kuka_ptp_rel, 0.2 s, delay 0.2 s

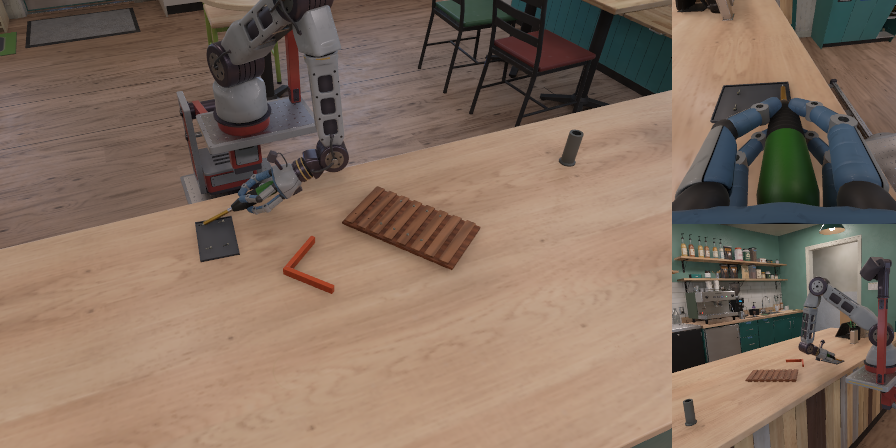R joints -18 46 126 -59 67 -99, 666 -88 62, -16 -88 -45, -99 17 1, 7, tips 20 -10 145, 18 13 146, -18 13 145, -18 -12 145. Torso joints 355. Base. Camera 1757 -284 928, -70 28 -66, 38 93 0

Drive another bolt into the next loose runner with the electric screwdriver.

PTP_REL {A1 0.15, A2 0.08, A3 0.11, A4 -0.22, A5 -0.12, A6 0.17}
GRIP(0.0)
